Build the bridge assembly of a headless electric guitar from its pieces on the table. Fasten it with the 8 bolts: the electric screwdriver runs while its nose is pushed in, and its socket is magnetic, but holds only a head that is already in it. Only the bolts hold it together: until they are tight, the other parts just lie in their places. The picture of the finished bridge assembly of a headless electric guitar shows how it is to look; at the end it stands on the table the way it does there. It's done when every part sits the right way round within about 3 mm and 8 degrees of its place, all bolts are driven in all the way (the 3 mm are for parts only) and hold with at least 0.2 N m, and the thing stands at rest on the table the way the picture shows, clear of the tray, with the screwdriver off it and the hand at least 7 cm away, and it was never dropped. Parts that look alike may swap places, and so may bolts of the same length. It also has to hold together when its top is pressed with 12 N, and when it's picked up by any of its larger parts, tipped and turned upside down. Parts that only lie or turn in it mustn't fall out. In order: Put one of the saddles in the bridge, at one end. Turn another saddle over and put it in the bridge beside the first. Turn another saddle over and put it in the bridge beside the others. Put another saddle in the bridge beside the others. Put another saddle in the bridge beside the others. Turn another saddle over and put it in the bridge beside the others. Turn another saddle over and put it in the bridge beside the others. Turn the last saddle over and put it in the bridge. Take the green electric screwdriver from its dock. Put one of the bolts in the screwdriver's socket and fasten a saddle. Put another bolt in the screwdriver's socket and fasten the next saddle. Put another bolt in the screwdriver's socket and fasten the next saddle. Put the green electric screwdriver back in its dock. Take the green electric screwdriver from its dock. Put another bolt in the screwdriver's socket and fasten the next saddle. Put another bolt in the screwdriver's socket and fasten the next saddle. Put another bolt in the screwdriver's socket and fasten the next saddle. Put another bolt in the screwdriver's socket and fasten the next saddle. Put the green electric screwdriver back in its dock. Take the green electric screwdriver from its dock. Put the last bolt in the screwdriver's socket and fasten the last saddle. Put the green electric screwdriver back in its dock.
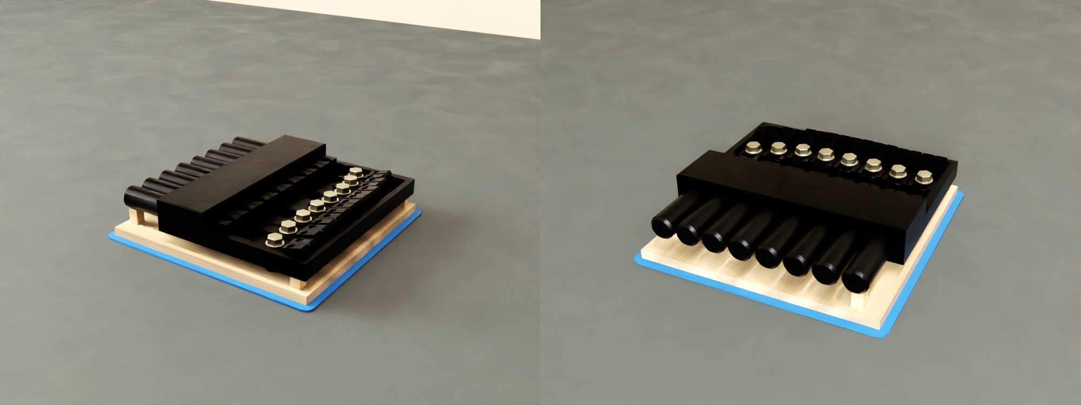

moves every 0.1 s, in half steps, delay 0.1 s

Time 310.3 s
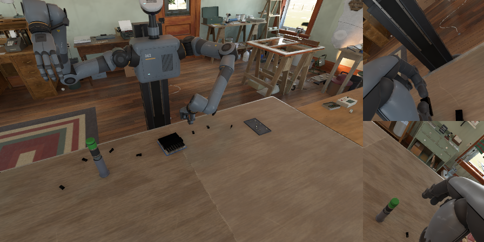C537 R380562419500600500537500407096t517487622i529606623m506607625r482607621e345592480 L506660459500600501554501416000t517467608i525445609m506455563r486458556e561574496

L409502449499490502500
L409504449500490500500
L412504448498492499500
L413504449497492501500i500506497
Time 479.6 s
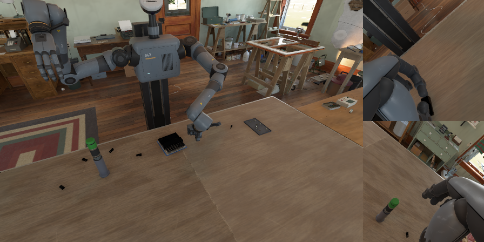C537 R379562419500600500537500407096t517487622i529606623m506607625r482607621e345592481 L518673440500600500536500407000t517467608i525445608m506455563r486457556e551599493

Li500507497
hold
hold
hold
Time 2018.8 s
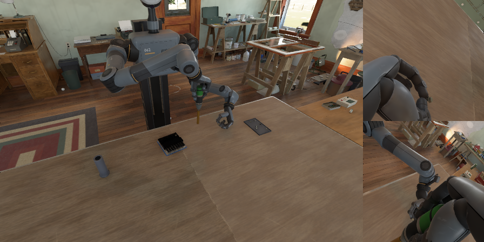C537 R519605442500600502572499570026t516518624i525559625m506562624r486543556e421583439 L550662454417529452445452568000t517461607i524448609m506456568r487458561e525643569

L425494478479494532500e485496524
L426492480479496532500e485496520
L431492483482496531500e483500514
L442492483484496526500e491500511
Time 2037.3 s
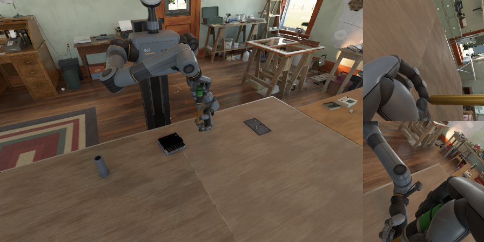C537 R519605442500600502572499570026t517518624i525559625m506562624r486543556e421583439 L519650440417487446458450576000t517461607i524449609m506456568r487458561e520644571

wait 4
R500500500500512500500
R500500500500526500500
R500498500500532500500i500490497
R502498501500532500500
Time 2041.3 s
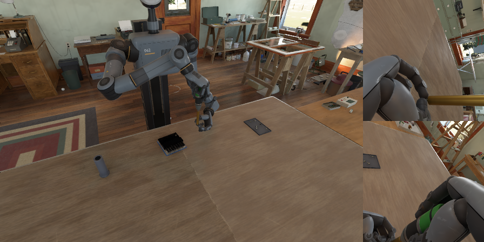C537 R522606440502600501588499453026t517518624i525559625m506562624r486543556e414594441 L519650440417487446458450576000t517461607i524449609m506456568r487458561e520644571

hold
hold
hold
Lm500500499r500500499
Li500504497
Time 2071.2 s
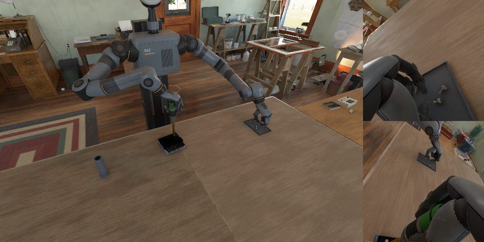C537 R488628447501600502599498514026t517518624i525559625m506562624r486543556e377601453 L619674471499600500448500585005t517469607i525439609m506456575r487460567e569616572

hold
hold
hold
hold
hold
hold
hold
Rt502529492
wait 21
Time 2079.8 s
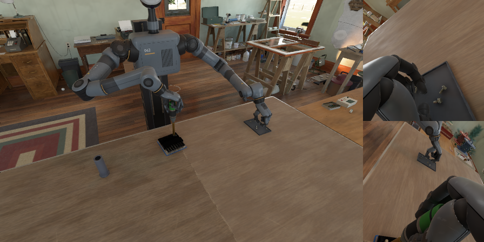C537 R488628447501600502599498514026t517518624i525559625m506562624r486543556e377601453 L619674471499600500448500585005t517469607i525439609m506456575r487460567e569616572

hold
hold
hold
Rt502529492
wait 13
Rt501529492
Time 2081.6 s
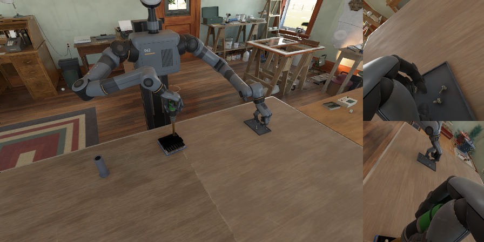C537 R488628447501600502599498514026t517518624i525559625m506562624r486543556e377601453 L619674471499600500448500585005t517469607i525439609m506456575r487460567e569616572

hold
hold
hold
hold
hold
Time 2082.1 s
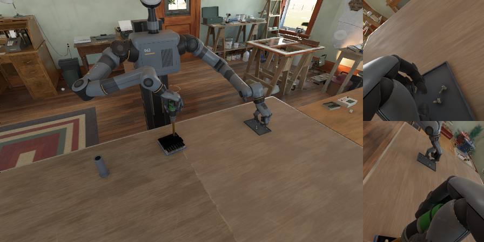C537 R488628447501600502599498514026t516518624i525559625m506562624r486543556e377601453 L619674471499600500448500585005t517469607i525439609m506456575r487460567e569616572

hold
hold
hold
hold
Rt502529492
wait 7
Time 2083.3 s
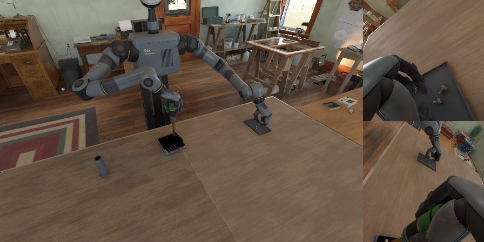C537 R488628447501600502599498514026t516518624i525559625m506562624r486543556e377601453 L619674471499600500448500585005t517469607i525439609m506456575r487460567e569616572

hold
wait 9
Rt503529492
hold
hold
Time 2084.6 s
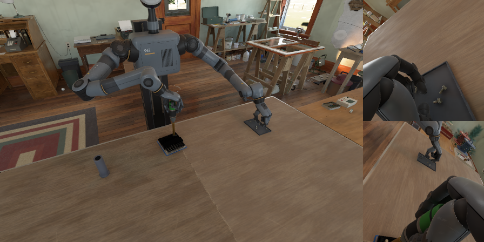C537 R488628447501600502599498514026t517518624i525559625m506562624r486543556e377601453 L619674471499600500448500585005t517469607i525439609m506456575r487460567e569616572

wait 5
Rt502529492
hold
hold
R501498503
R501500503
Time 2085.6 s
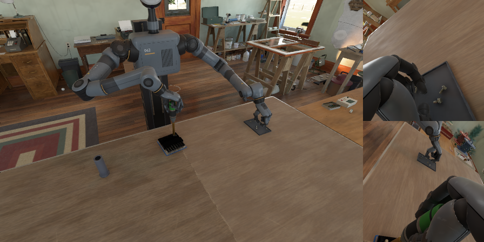C537 R488628447501600502599498514026t517518624i525559625m506562624r486543556e377601453 L619674471499600500448500585005t517469607i525439609m506456575r487460567e569616572

hold
R499500502
R499500502
hold
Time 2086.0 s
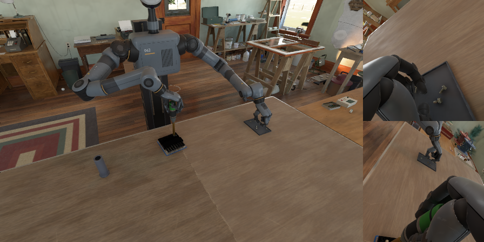C537 R488629447501600502599498514026t517518624i525559625m506562624r486543556e377602453 L619674471499600500448500585005t517469607i525439609m506456575r487460567e569616572

R500500500
hold
hold
R500500500
hold
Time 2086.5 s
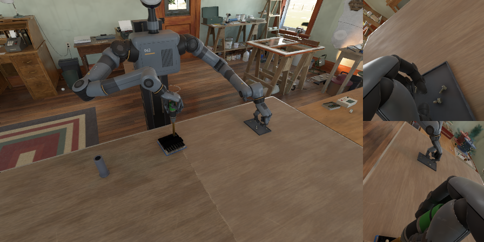C537 R488629447501600502599498514026t517518624i525559625m506562624r486543556e377602453 L619674471499600500448500585005t517469607i525439609m506456575r487460567e569616572

R499500502
R499500502t501529492
R499502502
R500502500
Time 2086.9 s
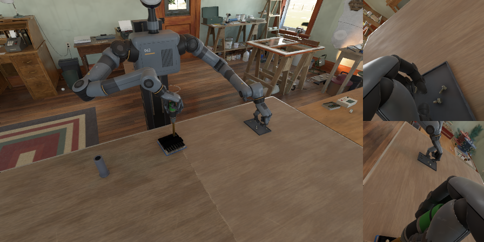C537 R488630447501600502599498514026t517518624i525559625m506562624r486543556e377602453 L619674471499600500448500585005t517469607i525439609m506456575r487460567e569616572

R500502500
R499502502
R499502502
R500502500
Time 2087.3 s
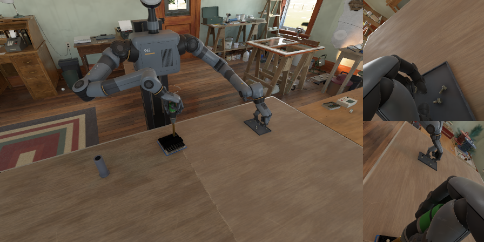C537 R488631447501600502599498514026t516518624i525559625m506562624r486543556e376603454 L619674471499600500448500585005t517469607i525439609m506456575r487460567e569616572

hold
R500498500i500490497
hold
Rt502529492
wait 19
Rt503529492
hold
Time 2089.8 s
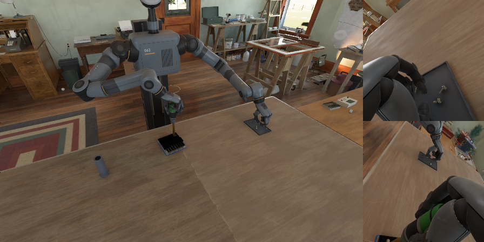C537 R488631447501600502599498514026t516518624i525559625m506562624r486543556e377603454 L619674471499600500448500585005t517469607i525439609m506456575r487460567e569616572

hold
Ri500489496
Ri500489496
Rt502529492i500489496
Ri500490496
hold
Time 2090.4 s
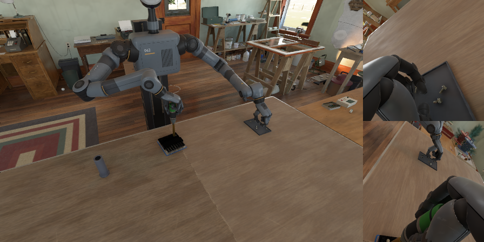C537 R488631447501600502599498514026t517518624i525559625m506562624r486543556e377603454 L619674471499600500448500585005t517469607i525439609m506456575r487460567e569616572

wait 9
Rt501529492
hold
hold
hold
Ri500490497
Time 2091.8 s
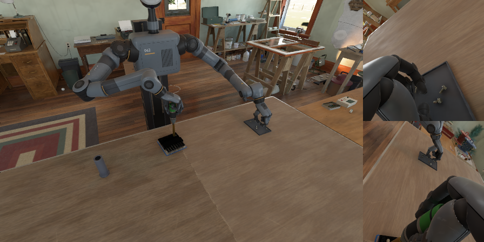C537 R488631447501600502599498514026t517518624i525559625m506562624r486543556e377603454 L619674471499600500448500585005t517469607i525439609m506456575r487460567e569616572

Ri500490497
hold
hold
hold
hold
hold
Rt502529492
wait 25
Ri500489496
Ri500489496
hold
hold
hold
hold
hold
hold
hold
hold
hold
hold
hold
hold
hold
hold
hold
hold
hold
hold
hold
hold
hold
hold
hold
hold
R499500502
R501502503
R499504502
R500506500
R498508499
Ri500490497
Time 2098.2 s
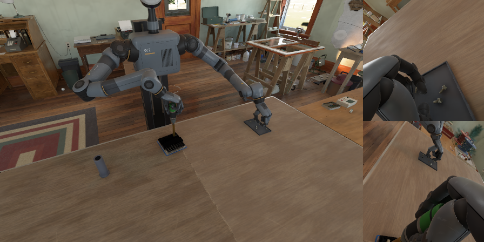C537 R488632448501600502599498514026t517518624i525559625m506562624r486543556e377603454 L619674471499600500448500585005t517469607i525439609m506456575r487460567e569616572

R498506499
hold
hold
R498508499
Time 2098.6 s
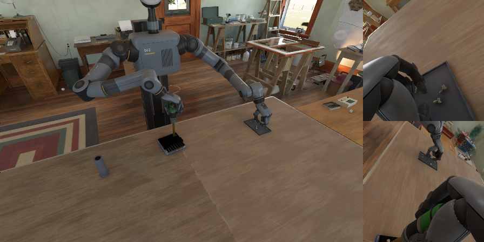C537 R488632448502600502599498514026t517518624i525559625m506562624r486543556e376603454 L619674471499600500448500585005t517469607i525439609m506456575r487460567e569616572

hold
hold
Rt503529492
hold
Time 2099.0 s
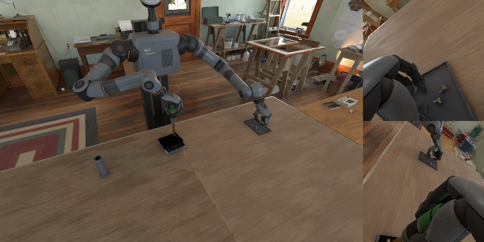C537 R488632448502600502599498514026t517518624i525559625m506562624r486543556e376603454 L619674471499600500448500585005t517469607i525439609m506456575r487460567e569616572

R500508500
hold
R498508499
Rt502529492i500489496
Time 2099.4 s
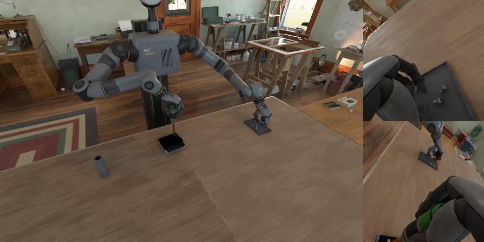C537 R488632448502600502599498514026t517518624i525559625m506562624r486543556e377603454 L619674471499600500448500585005t517469607i525439609m506456575r487460567e569616572

R498508499i500489496
R498508499i500489496
R498508499i500490496
R498508499
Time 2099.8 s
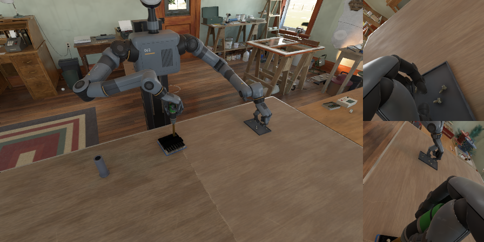C537 R488633448502600502599498514025t517518624i525559625m506562624r486543556e376603454 L619674471499600500448500585005t517469607i525439609m506456575r487460567e569616572

hold
Ri500490497
Ri500490497
R498508499
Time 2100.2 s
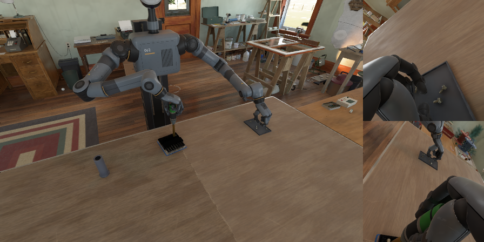C537 R488633448502600501599498514026t517518624i525559625m506562624r486543556e376603454 L619674471499600500448500585005t517469607i525439609m506456575r487460567e569616572

hold
hold
R500508500
R500510500
